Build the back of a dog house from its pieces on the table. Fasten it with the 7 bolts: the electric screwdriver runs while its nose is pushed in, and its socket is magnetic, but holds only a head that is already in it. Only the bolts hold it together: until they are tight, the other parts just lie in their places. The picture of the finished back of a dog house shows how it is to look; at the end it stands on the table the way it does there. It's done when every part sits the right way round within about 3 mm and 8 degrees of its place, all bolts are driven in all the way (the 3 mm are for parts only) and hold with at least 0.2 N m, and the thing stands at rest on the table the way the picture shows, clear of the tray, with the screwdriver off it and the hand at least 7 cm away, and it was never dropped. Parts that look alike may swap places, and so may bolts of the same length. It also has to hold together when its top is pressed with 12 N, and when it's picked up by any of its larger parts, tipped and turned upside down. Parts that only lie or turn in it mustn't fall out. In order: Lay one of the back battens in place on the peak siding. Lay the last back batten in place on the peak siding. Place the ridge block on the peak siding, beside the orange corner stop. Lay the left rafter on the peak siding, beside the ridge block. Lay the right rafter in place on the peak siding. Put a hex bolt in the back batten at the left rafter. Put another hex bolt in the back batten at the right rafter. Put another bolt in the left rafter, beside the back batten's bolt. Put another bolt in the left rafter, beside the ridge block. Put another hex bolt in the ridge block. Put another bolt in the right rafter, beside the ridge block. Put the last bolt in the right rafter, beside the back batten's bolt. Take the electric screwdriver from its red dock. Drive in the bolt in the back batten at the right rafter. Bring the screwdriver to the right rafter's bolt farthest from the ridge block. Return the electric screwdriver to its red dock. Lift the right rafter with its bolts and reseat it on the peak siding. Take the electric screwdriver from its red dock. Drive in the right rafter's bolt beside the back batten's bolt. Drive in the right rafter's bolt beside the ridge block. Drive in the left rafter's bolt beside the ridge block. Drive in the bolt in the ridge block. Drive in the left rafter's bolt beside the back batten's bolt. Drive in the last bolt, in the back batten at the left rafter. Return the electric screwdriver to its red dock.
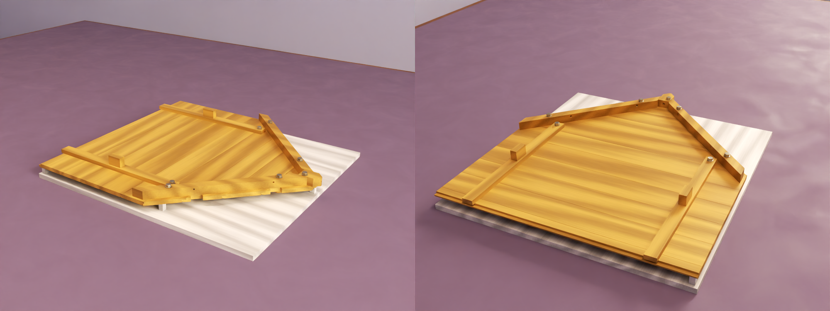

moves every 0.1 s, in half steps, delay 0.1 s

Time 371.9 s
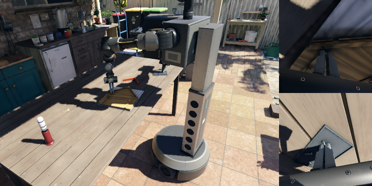C531 R552686670480595477576500435002e614584699 L432680563504597476599498510007e442573535

hold
hold
hold
hold
hold
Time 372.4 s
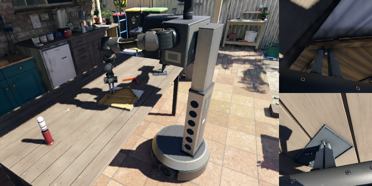C531 R552686670480595477576500435002e614584699 L432680563504597476599498510013e441573535

L500500500
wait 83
R500496500 L500496500
R500480500 L502482502498498500500
R498460498502494498500 L508464506498494500500
R492444490508478494500 L524452520498484500500
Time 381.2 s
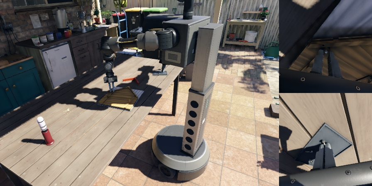C531 R552684670480595477576500435002e614583699 L432678563504597475599499511013e441572535

R486440482514460490500 L540446532494470500500
R482456474522444488500 L556452546490456498500
R480472472528432486500e390470493 L567458557490448496500e518478552
R478480472530428488500 L573462561490444494500e522472554
R472478474532428492500 L577462561490444494500e522474550
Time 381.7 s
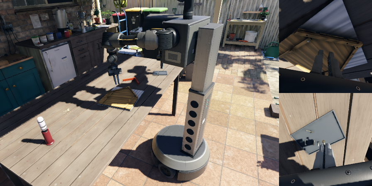C531 R548672664496599489597501474002e599575700 L445666574515595473590499545013e443567542

R468480474532428498500 L577464561490442492500e520480542
R464478474532428502500 L575464561492442492500
R462476474530430506500 L573464561492442492500e510492520
R460474474530430510500 L573462565494442490500
R460476472528428516500 L575462567494442490500e504500508
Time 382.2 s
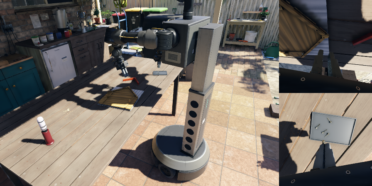C531 R539666658494599515592500538002e573570693 L465656590534591478555500583013e448562551

R460478470526428518500e450486474 L575464567496444490500
R458476468524428522500 L577464569496444488500
R456474468520430524500e494502496 L573468569498442488500
R460480466514434524500 L569470563498444488500
R462478468510438526500 L561466561500448490500
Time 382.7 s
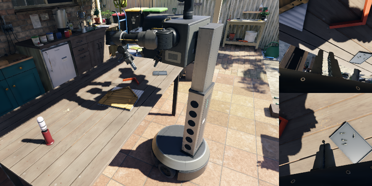C531 R528660649463590522550499586002e563568687 L484647608549587497507500600013e448565552

R468478468508442526500 L557466557502454490500
R474480470504446524500 L556472550502458490500
R474478470502450524500 L550474548502460492500
R470474468500448526500e638560519 L548486546502464494500
R470472466496442528500 L548500544502470494500
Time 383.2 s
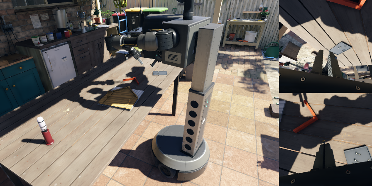C531 R520655641439580502503499600002e587581696 L499640622553583518468500595013e447572549

R468472466494442528500 L540512536502478496500
R470478462492442528500 L530522524
R468490466492454522500 L518520514502496498500
R468508474494474512500 L506512504
R474512482 L500504500
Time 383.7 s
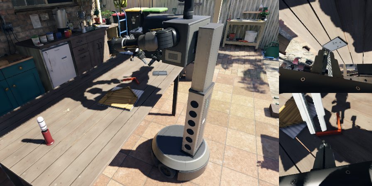C531 R512651632431565469458499591002e605589697 L507643629552581526456500590013e451579553

R488508492498498502500
hold
hold
R502500500
hold
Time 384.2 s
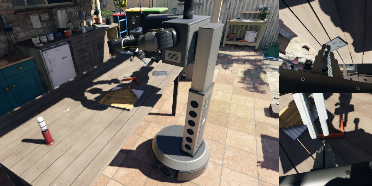C531 R510652631431564466456500590002e603592696 L507643629552581526456500590013e451579553

hold
hold
hold
hold
hold
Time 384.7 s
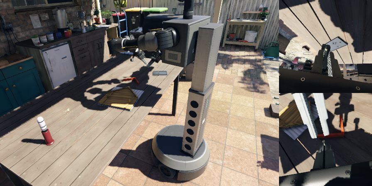C531 R510652630431564466456500590002e603592696 L507643629552581526456500590013e451579553

hold
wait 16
L502504502
L508510504
L510514506500500498500
L510512506
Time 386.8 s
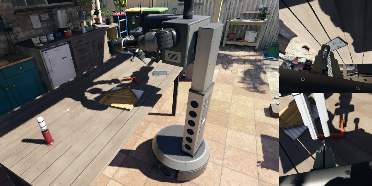C531 R510652630431564466456500590002e603592696 L508644629552581526456500590013e451580553

L508512504
L508510502
L506508500
hold
hold
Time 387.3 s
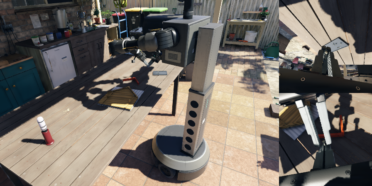C531 R510652630431564466456500590002e603592696 L510647630553581526456500590013e453582554

L500500500502500500487
hold
L500500500500500500500
hold
hold
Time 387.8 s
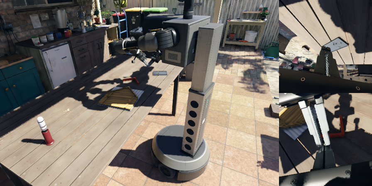C531 R510652630431564466456500590002e603592696 L510648630553581527456500590006e453583554

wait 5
R500500500500500500514
R500500500500500500507
hold
hold
hold
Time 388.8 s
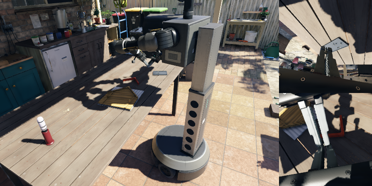C531 R510652630431564466456500590007e603592696 L510648630553581526456500590006e453583554

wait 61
R504496502 L498496496
R514488508502500498500 L492490486
R526484518504498494500 L484490466498500502500
R538494530510492482500 L481504438498500506500
R540512540516486470500 L477518416496500508500e467500436
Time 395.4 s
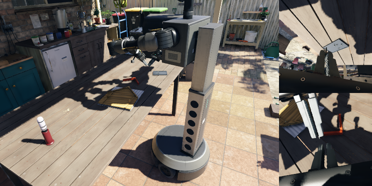C531 R514650633433567467455500589007e606589697 L508646625552581526456500590006e451582551

R534530548522482460500 L473524404496500506500
R530540554526480456500e428440503 L469524402496500508500
R527544558530480454500 L471528402494502508500
R527544560532480456500 L473528402494502508500
R529544562534480456500 L471526402494500508500
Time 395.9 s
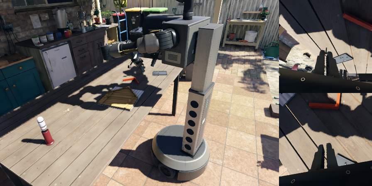C531 R522659646466591476441499580007e594575699 L500653601546586523456500590006e442583532

R529542562534480458500 L471524402496500508500
R527540562536480460500 L469524402496500508500e489494416
R525538562538480462500 L469526402496500508500
R525536562540480464500 L467528404494500508500
R525540560538482466500 L469532402494500508500
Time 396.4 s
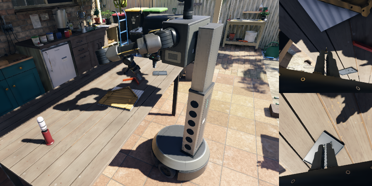C531 R530669663502600503427499568007e573569692 L492659575539590520455500590006e439583510

R524546548532484472500 L469528402496500508500
R518550534524488480500 L473530406496500508500
R510544516514494490500 L477536414496500508500
R502532506 L485540430496500506500
R500516502 L490540462498500504500
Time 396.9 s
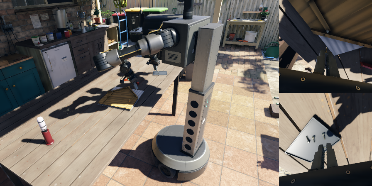C531 R534681672518595525421500561007e558576683 L485668551533593517456500590006e441584487

L496532486
L498518498
hold
hold
hold
hold
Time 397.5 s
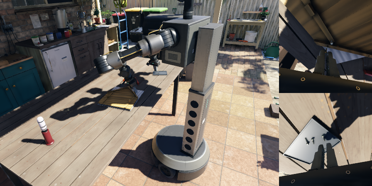C531 R534682672518595525420499561007e558577683 L484674548532593516456500590006e442587483

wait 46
L502504502
L502508504
L500510504e498500510
L500508502
L500508502
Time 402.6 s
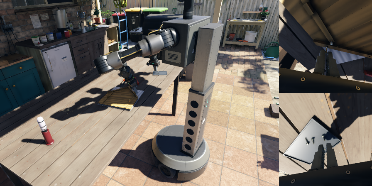C531 R534682672518595525420499561007e558577683 L484675548532593516455500590006e442587484

L500508502
L500508500
L500508500
L500508500
L500508500
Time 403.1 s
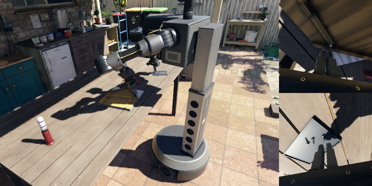C531 R534682672518595525420499561007e558577683 L484677549532593516455500590006e442588484

L500508500
L500508500
hold
L500500500
hold
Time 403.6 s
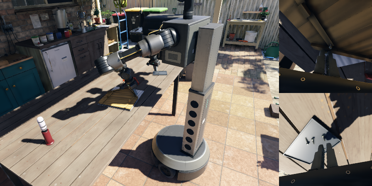C531 R534682672518595525420499561007e558577683 L484679549532593516455500590006e443589485

hold
hold
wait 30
R500502500 L500500500500504500500
R500508502 L500502498500514500500
R500516502 L500504498500524500500
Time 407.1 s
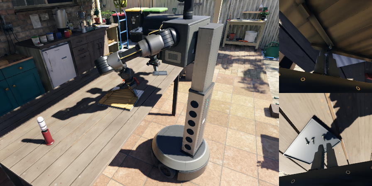C531 R534682672518595525420499561007e558577683 L484679549532593516456500590006e443589485

R500518500 L500504496500532500500
R500516498498498500500 L500504496500536502500
R500512500 L500504498500538502500
R502508500500500500493 L500504498500540502500
L500502498500540500500
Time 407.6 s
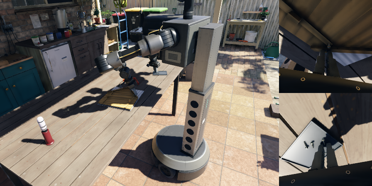C531 R534686672518595524420500560007e558580682 L484679548535593507483499599006e441589491

L500502498500536500500
L500502498500520500500
L500502498500506500514
R500500500 L500502498500500500507
hold
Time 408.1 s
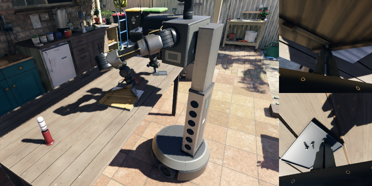C531 R534686672518595524420500560002e558580682 L484679548536593498506500600006e440588497

hold
hold
hold
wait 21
R500492500 L500494502
R500478498 L502478502
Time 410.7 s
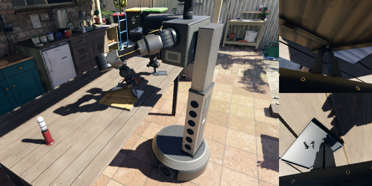C531 R534686672518595524420500560002e558580682 L484679548536593498506500600013e440588497

R496460490496502504500 L504462514500498498500
R486446474488506510500 L508450536500492496500
R474448452476512518500 L509448562500486494500
R463462432468516526500 L511454582500482490500e494480554
R459476420462520532500 L511462594500478488500
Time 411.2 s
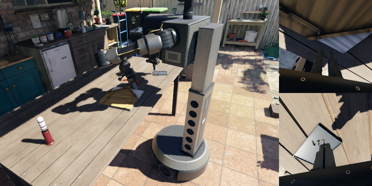C531 R530675665510599513424499565002e562574686 L485668557539592501499500600013e439584501

R457482414460522536500 L511466598500478488500
R459484414462520538500 L511466596502478490500
R455482416464520542500 L511464596502478490500
R451478418466522542500 L513466598502476488500
R451476420466522544500 L513468598504476488500
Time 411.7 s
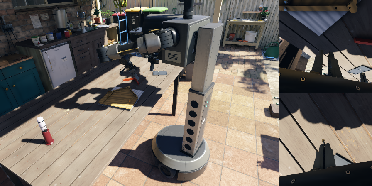C531 R519670643477595481437500578002e576579692 L488659582547588510479500598013e439582517

R449474420468520546500e556560502 L511468600504478488500
R449472420470520546500 L509470598504478490500
R449474422474520544500 L511478596504478490500
R453482434478518538500 L519496586504482492500
R460494450484512528500 L523512564504488494500e518516542
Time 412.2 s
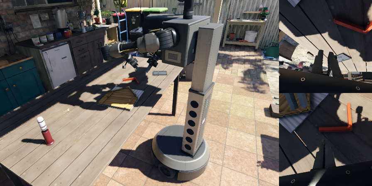C531 R505663623439572467452500588002e588594692 L492652608552582522460501592013e442583531

R470508468492508516500 L522524538
R480514484498504508500 L516522516502496500500
R490510492 L508512502
hold
hold
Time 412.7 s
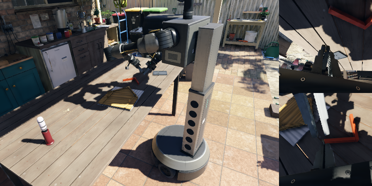C531 R499665617430563466456500590002e590606687 L496656615552581526456500590013e446587538

hold
hold
hold
L500500500
hold
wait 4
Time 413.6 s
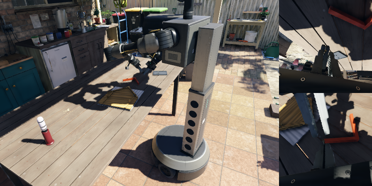C531 R499665617431564466456500590002e590606687 L496656615552581526456500590013e446587538

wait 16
L502502500
L508506504500500498500
L512510506
L512510506500500498500
L508510504
L506510502
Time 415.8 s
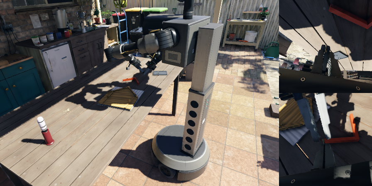C531 R499665617431564466456500590002e590606687 L498658616553580526456500590013e447589539

L504508502
hold
L502500500
L502500500500500500487
hold
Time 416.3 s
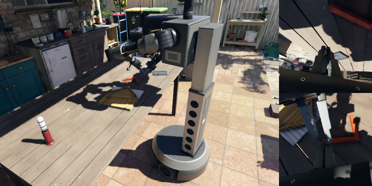C531 R499665617431564466456500590002e590606687 L499659616553580526456500590013e447590540

hold
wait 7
R500498500500500500514
R500498500500500500507
hold
hold
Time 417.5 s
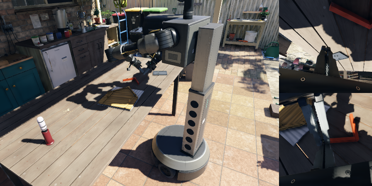C531 R499665617431564466457500590007e590606687 L499659616554580526456501590006e448590540

hold
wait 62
R508494504 L496494494
R522484510500502500500 L490486488498498502500
R532480522502518494500 L476490472498490504500
R534484534504540488500 L462502454496480508500
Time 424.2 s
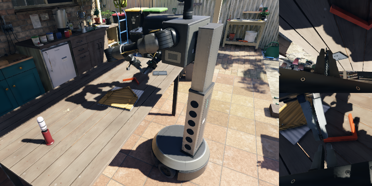C531 R502663618430564468458500591007e592605688 L497658615552581526454501589006e447589539

R528492534504550484500e490492502 L460510446494480508500
R518502526504546484500 L466510454494484508500
R512506524502540486500e462496492 L472510464496486506500
R512508524500538486500 L476510470496488506500
R514508524500540486500 L478508470496488506500
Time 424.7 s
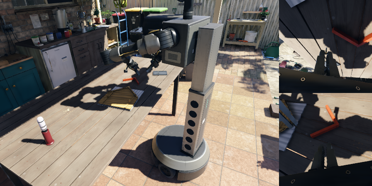C531 R508662626432573496496501600007e589603688 L488660603542585530441501581006e443589525

R512508520500538488500 L478508468496488506500
R510508518500536488500 L480510468496488504500
R510508520498536486500 L480510470496488504500
R508506522498536486500e380448447 L480510472496488504500
R510508522498536488500e386434445 L482510472496490506500
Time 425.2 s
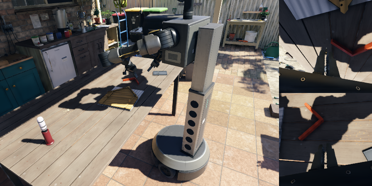C531 R511663631442580515528502596007e567595682 L483663595535588531432501574006e441589517

R512508524498542486500e389414439 L478512466494488506500
R522512534492562480500e393398433 L464516446492480508500
R530512540486582476500e411388437 L455522430490474508500e495492438
R534512542482592474500e440392453 L457532430490474508500
R534508538476594478500e482424490 L466536448492480508500
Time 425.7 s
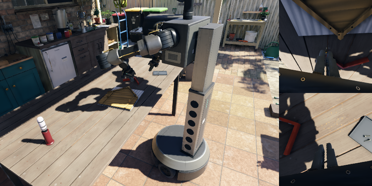C531 R517666639468589532573502568007e541574668 L474667582524592530421501561006e440589506

R536512538472596484500 L482538472
R538514536468596488500 L496532492496496502500
R534512534468596494500 L498514502
R532514530468594500500
R526510528468594506500
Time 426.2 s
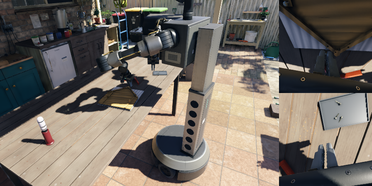C531 R525669648502598518599500489007e547566676 L471674577519594529417500555006e441592501

R520508530470594512500
R520508530474592518500
R518508534476592522500
R516508534480592524500
R516508536484592528500e616526535
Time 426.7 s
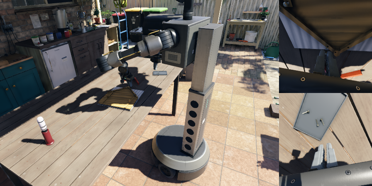C531 R531671656492599494557500418007e574573693 L471674577519594529417500555006e441592501

R514508540490594530500
R514506542496594532500
R514506544500592532500
R516504546506592532500
R518502548512592530500e526530494
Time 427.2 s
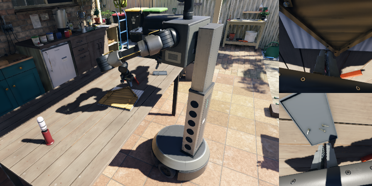C531 R534673667464593509476500403007e601581699 L471674577519594529417500555006e441591501

R520506546516588526500
R518518542516574520500
R514532530514556514500
R508538518510532508500e486552480
R504536506504512504500
